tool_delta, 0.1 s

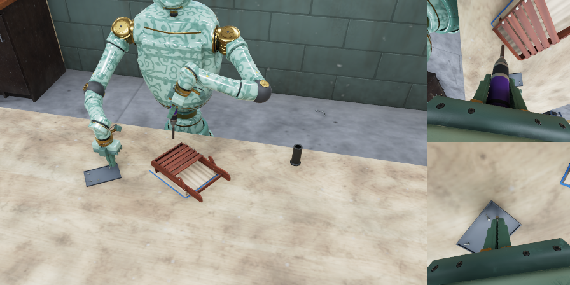R -444 1169 1246, 6 100 -1, 96 -6 -27, 2. L -181 963 1330, -42 91 6, -14 0 -99, 32. Base. Camera 1214, 0 65 76, 100 0 0

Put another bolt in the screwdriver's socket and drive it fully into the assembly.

R513500491480507535498 L459518525500486500469 B500500500
